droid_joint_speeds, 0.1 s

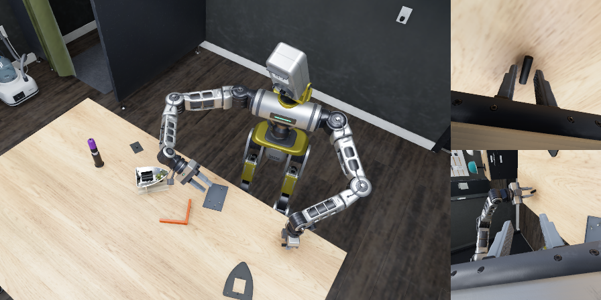R joints 84 64 -88 86 147 -65 -2, 487 -211 1035, 8 87 -48, 17 -49 -86, 44. L joints 67 37 -88 83 73 -76 -24, 479 186 786, 0 -1 -100, 95 31 0, 28. Torso joints 416. Base. Camera 1229 83 2222, -62 -19 -76, -34 94 5

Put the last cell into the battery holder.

[0.00, 0.00, 0.00, 0.00, 0.00, 0.00, 0.00, 0.60, -0.03, -0.02, -0.02, -0.02, -0.06, 0.05, 0.02, 0.77, 0.000, 0.000, 0.000, 0.00]
